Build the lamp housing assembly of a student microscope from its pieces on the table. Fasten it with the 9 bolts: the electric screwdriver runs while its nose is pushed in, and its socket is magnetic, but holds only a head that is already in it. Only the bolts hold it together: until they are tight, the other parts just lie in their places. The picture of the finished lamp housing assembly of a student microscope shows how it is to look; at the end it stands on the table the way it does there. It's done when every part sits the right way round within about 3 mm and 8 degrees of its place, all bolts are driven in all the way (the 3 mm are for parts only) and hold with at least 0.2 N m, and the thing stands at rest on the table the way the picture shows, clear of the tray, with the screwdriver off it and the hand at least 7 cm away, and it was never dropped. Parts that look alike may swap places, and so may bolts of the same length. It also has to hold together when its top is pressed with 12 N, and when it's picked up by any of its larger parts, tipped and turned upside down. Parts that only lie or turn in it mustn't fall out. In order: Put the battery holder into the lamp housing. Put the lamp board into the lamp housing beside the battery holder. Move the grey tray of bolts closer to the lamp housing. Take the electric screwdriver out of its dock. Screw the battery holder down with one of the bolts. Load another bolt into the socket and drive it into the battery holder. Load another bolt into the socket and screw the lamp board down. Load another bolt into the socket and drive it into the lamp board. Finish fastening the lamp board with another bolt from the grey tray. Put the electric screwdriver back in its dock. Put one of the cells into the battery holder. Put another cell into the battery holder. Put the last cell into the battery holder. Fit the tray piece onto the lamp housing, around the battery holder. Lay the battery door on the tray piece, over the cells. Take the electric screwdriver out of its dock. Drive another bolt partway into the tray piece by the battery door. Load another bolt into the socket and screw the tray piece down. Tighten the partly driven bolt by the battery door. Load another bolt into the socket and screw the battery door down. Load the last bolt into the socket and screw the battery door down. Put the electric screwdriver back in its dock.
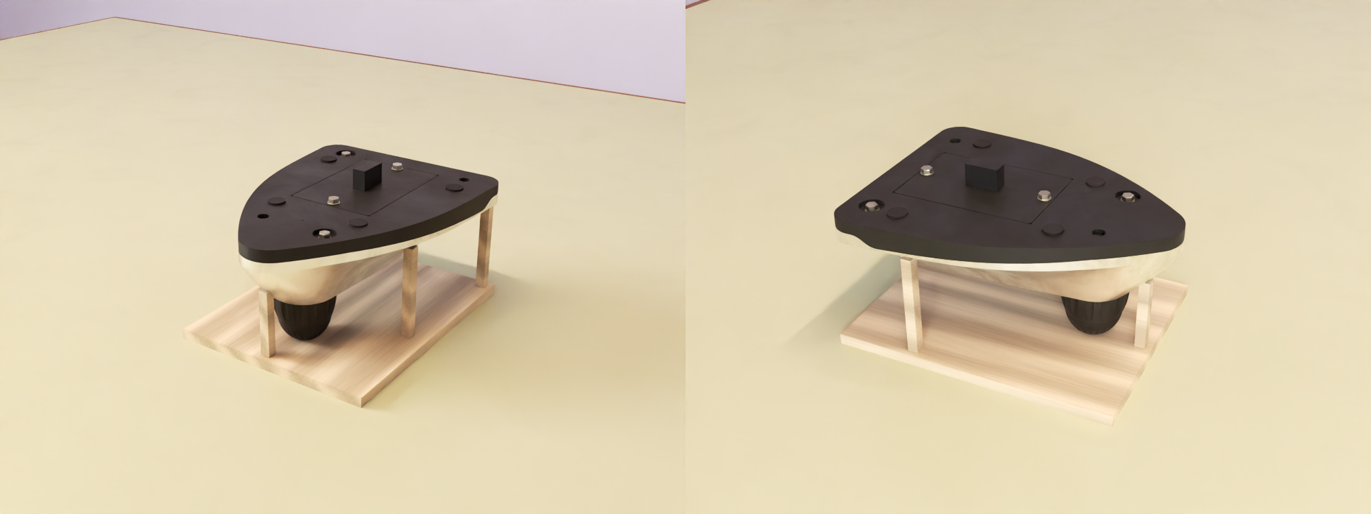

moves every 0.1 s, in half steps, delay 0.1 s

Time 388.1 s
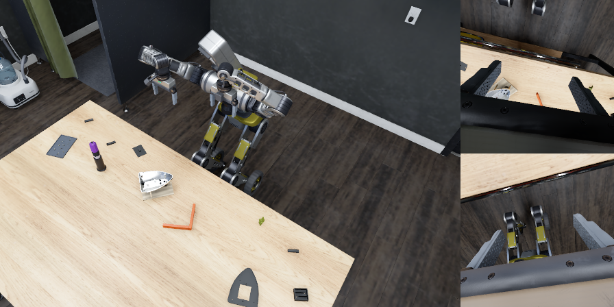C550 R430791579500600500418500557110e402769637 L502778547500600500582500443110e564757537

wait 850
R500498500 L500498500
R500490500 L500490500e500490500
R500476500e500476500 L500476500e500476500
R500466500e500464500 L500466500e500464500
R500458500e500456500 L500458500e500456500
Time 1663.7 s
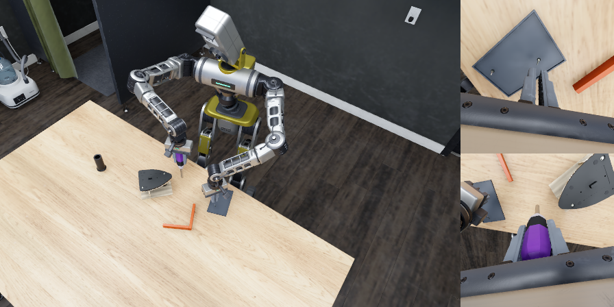C550 R456806491501600499402501518032e410740547 L495855473500600500410500456006e558770491

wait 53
L500508502
L500518502
L500530500
L500536500
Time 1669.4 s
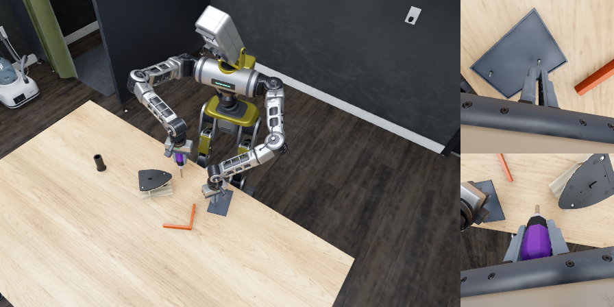C550 R456806491501600499402501518032e410740547 L495858474500600500410500456006e558772492

L500532500
L502520498
L502510500
L500504500
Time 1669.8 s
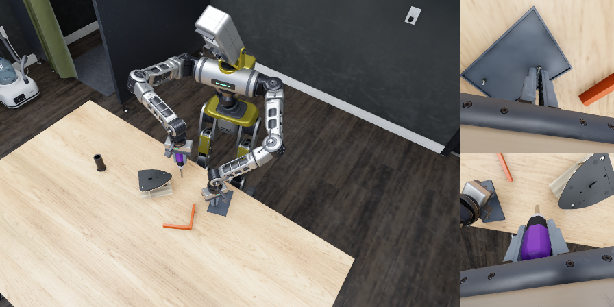C550 R456806491501600499402501518032e410740547 L495864473500600500410500456006e556776493

L500502500500500500497
hold
hold
L500502500
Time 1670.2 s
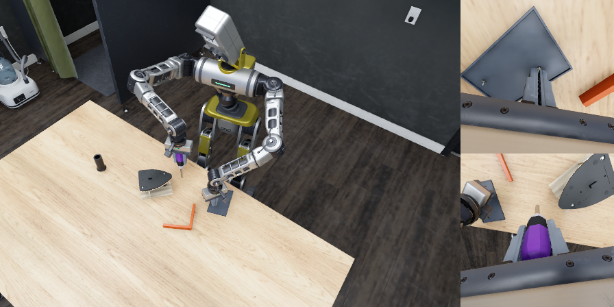C550 R456806492501600499402501518032e410740547 L495864473500600500410500456002e556776493

L500502500500500500497
hold
hold
L500502500500500500504
hold
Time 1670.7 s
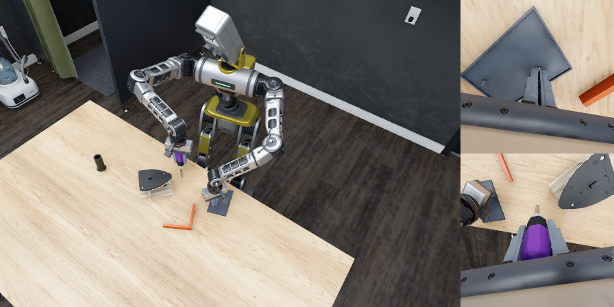C550 R456806492501600499402501518032e410740547 L495864473500600500410500456002e556776493

hold
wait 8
L500500500500500500509
L500498500
L500494500
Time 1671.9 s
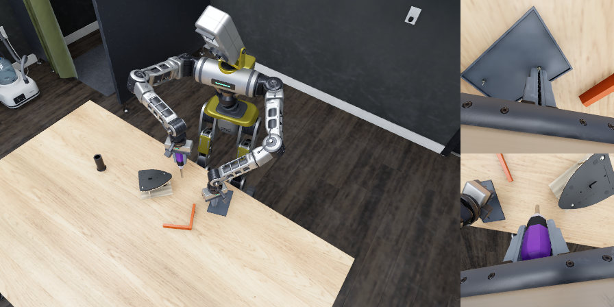C550 R456806491501600499402501518032e410740547 L495864473500600500410500456002e556776493

L500486500
L500478500500498500500e502482496
L498476502500492502500
L494478504500482506500
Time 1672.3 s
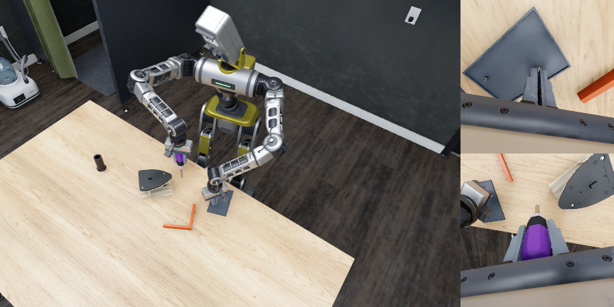C550 R456806491501600499402501518032e410740547 L495862473500600500410500456002e557774492

L488484506502466512500
L482488509505450516500
L478492511507438520500
L476496511509430522500e524506503
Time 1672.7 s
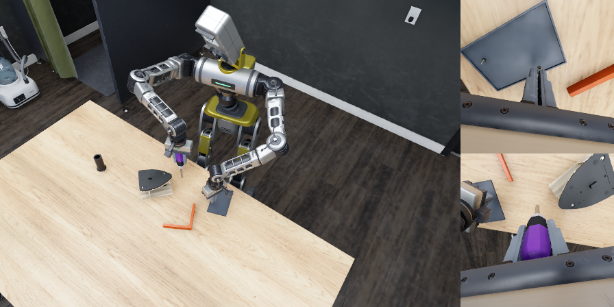C550 R456806491501600499402501518032e410740546 L492857475492600500424494435002e560773492

L474496511513428523500
L474496511517428523500
L474496511521428523500
L475496513523430525500e524514507
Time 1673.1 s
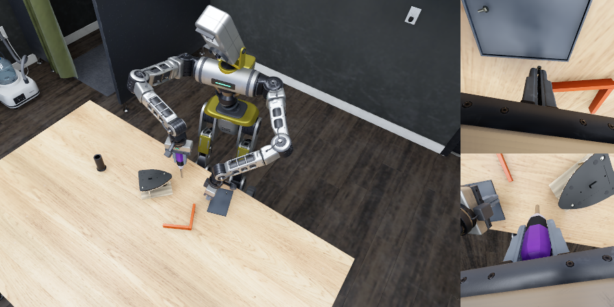C550 R456806491501600499402501518032e410740546 L487856477477597501464492407002e565775493

L474494511525432525500
L475494513531432523500
L476494511535434523500
L474496511535436523500
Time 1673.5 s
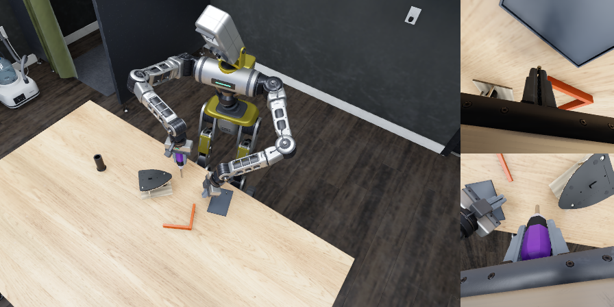C550 R456806491501600499402501518032e410740546 L481855480457590501523512403002e570779495

R500498500 L474496511539436522500
L476494511541438524500e516522511
L476492511545442524500
L477492513547444522500
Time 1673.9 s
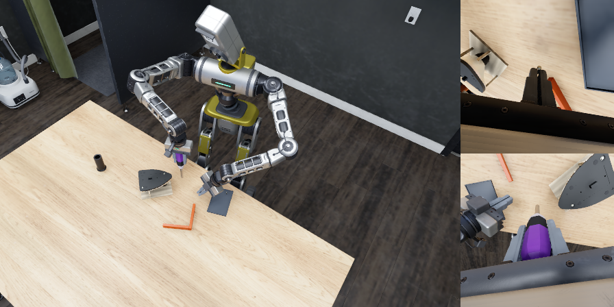C550 R456806491501600499402501518032e410740546 L475853482441580501559545433002e574785497

L476492511549444522500
L476492511553448524500
L476492511555450524500
L476492511557452522500
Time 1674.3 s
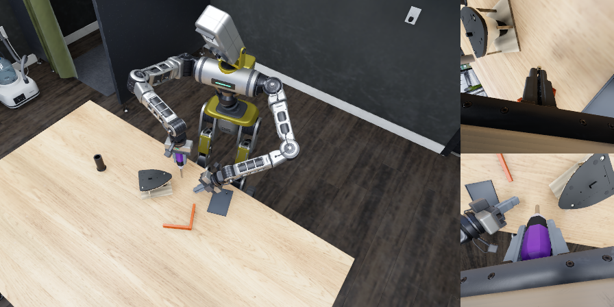C550 R456806491501600499402501518032e410740546 L470852484427568502567573483002e576791501

L477492513559456524500
L477492513561460523500e501530518
L478492511563462521500
L478492511563464521500
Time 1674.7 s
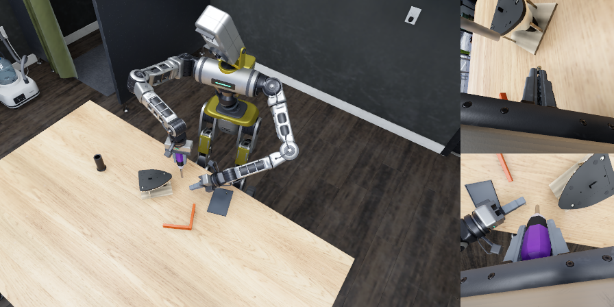C550 R456806491501600499402501518032e410740546 L466850487416555502552578533002e577798505

L479492513565468523500
L478492511567470523500
L478492511569474521500
L478492511567478521500
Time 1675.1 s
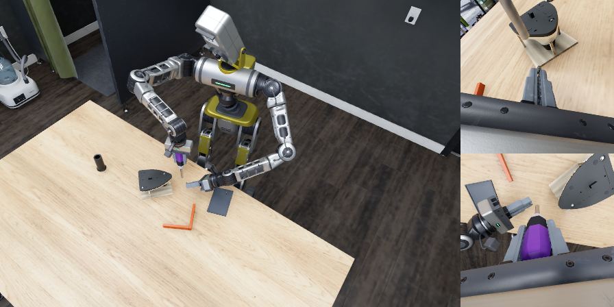C550 R456806491501600499402501518032e410740546 L460848489407536502522551583002e576808513

L482492511561482519500
L486492509551486518500
L490496504535490513500
L494498504520494507500
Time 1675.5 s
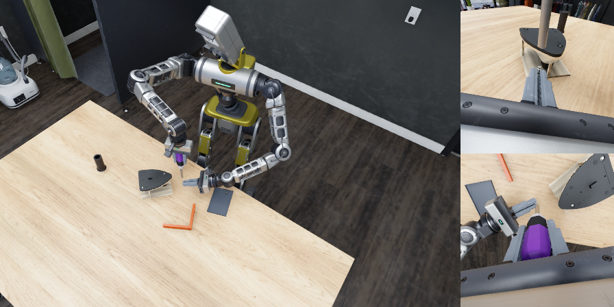C550 R456806491501600499402501518032e410740546 L456847491402520502504509599002e572816520

L498498502
L498498502502500500500
hold
L500500500
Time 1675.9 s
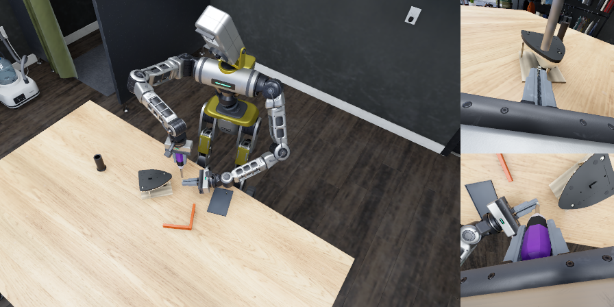C550 R456806491501600499402501518032e410740546 L455846492401517501501500600002e572817522

hold
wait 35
R500506500
R498516502
R498524502e500506498
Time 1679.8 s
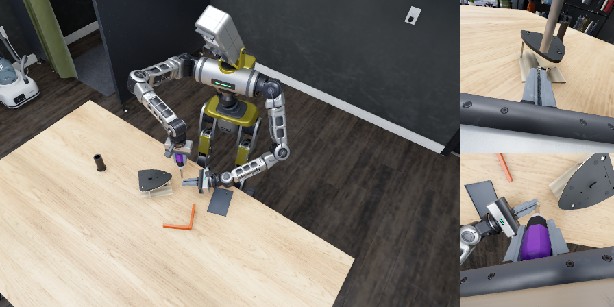C550 R456807491501600499402501518032e410741546 L455846492402517501501500600002e572817522

R498528500
R498526500
R500520500
R500516502
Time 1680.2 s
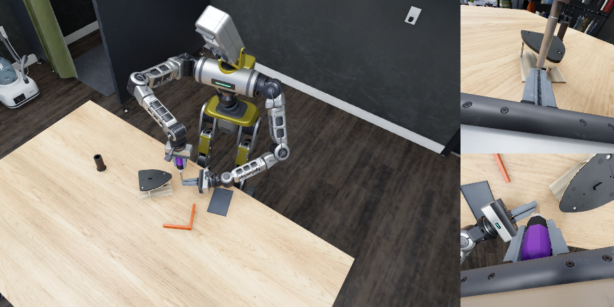C550 R455813492501600499402501518032e410743546 L455846492402517501501500600002e572817522

R500516502
L498494500500500504509
R500508500 L498492500500500508500
L498490500501500514500
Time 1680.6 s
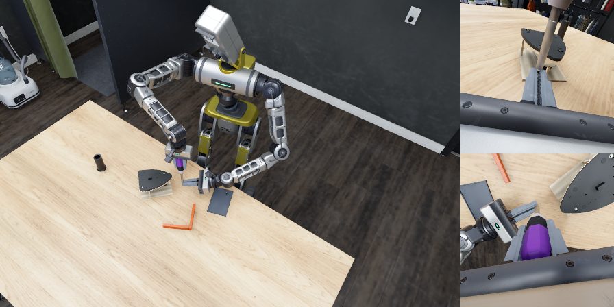C550 R455815492501600499402501518032e409744546 L455847492401517501501500600003e571817522

L498494500499500522500
L496492500499500524500
L498494502501500520500
hold
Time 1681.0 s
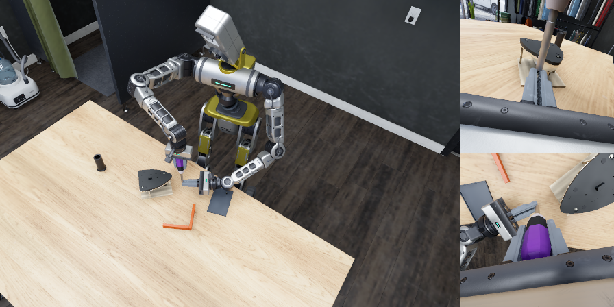C550 R455815492501600499402501518032e410744546 L455847492400503501501500600003e567823529

L498494500500500506500
R498504500
L500498500
R500502500 L500496502
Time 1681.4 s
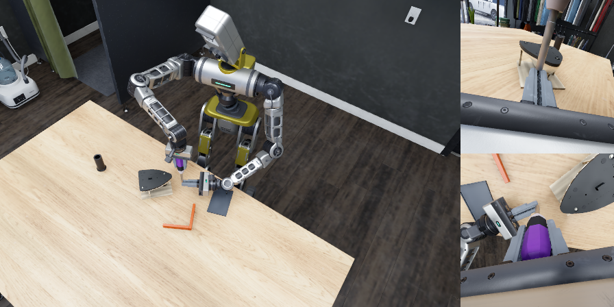C550 R455815491501600499402501518032e410744546 L455846492400500501501500600003e565824531

R500500502
L500496500
hold
hold
hold
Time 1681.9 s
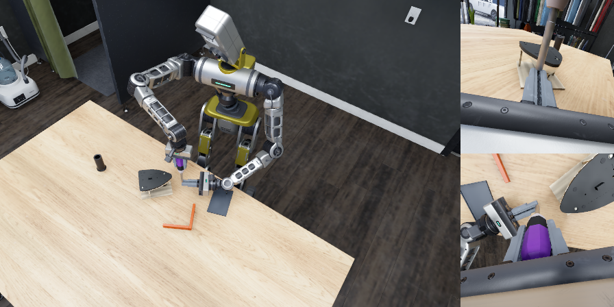C550 R455814492501600499402501518032e410744546 L455846492400500501501500600003e565824531

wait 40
L500498502500500500514
L500498500500500500507
L502502500500500500497
hold
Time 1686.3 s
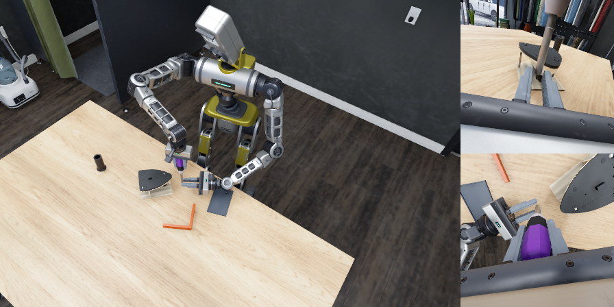C550 R455815492501600499402501518032e409744546 L455846492400500501501500600017e565824531

hold
L500502500500500500496
L500502500500500500497
hold
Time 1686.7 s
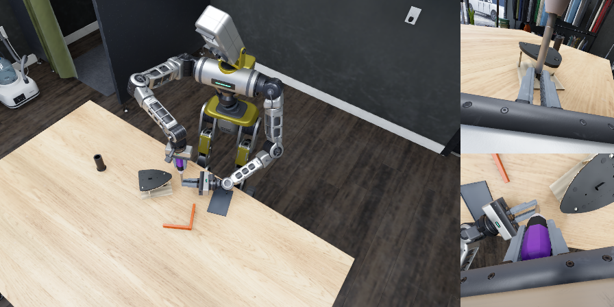C550 R455815492501600499402501518032e409744546 L455846492400500501501500600013e565824531

R500498500
hold
hold
L500500500500500500496
L500500500500500500509
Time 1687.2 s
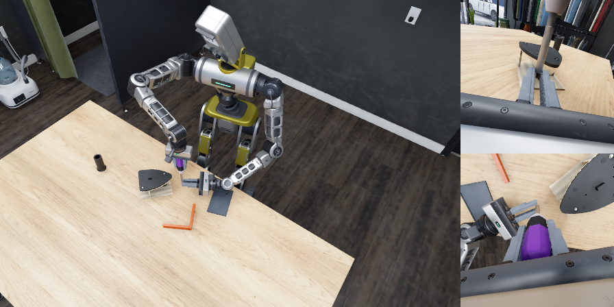C550 R455815492501600499402501518032e409744546 L455846492400500502502500600010e565824531

L500500500500500500490
L500500500500500500497
R500496500
R500494500 L500500500500500500495
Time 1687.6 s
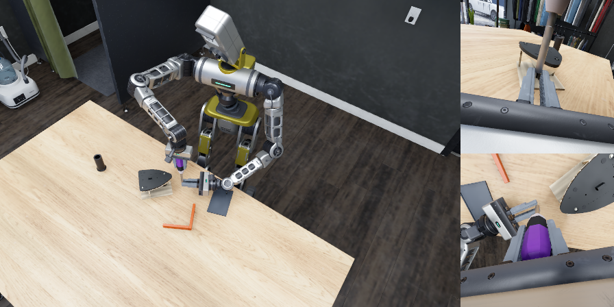C550 R455815492501600499402501518032e409744546 L455846492400500502502500600010e565824531

R500488500 L502500500
R500482500 L506500500
R498474500 L512504499
R488464501 L516506499
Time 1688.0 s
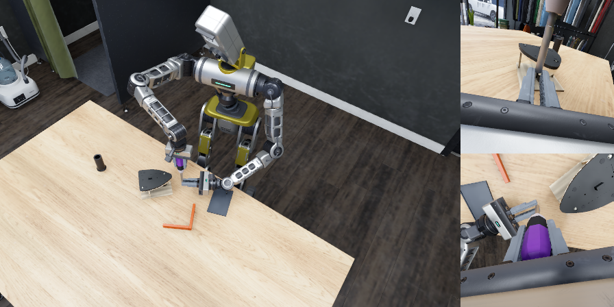C550 R455814492500600499402501518032e409744546 L455845492400499502502500600010e566824531

R470452501e487474517 L520510499500498496500
R448444502 L514504499500498492504
R432454505 L490476500500502492500
R414466504 L464464500499504486497
